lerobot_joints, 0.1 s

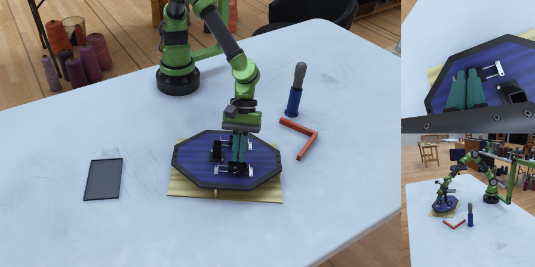R joints 22 32 26 100 -66 43 -107, 522 -79 106, 40 -30 -87, -70 -71 -8, 6. Camera 1015 -469 768, -64 36 -68, 49 87 -1
{"j1.pos": 21.7, "j2.pos": 32.2, "j3.pos": 26.1, "j4.pos": 99.8, "j5.pos": -66.2, "j6.pos": 43.2, "j7.pos": -106.8, "grip.pos": 7}

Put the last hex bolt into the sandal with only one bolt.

{"j1.pos": 21.6, "j2.pos": 32.7, "j3.pos": 25.5, "j4.pos": 101.1, "j5.pos": -68.1, "j6.pos": 39.5, "j7.pos": -105.5, "grip.pos": 0}
